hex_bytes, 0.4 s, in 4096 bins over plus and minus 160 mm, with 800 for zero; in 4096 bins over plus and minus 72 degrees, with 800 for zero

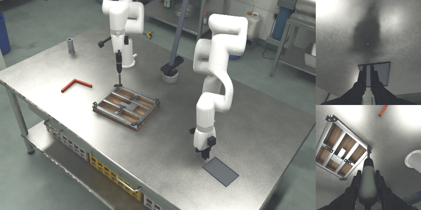R -183 984 1528, -1 100 -1, -16 1 99, 31. L 267 1172 999, 12 98 -18, 84 0 55, 8. Camera 1989, 2 66 75, 100 -3 0

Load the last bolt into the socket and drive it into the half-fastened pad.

800801833800800800FFF8807F981980380A7E1E56
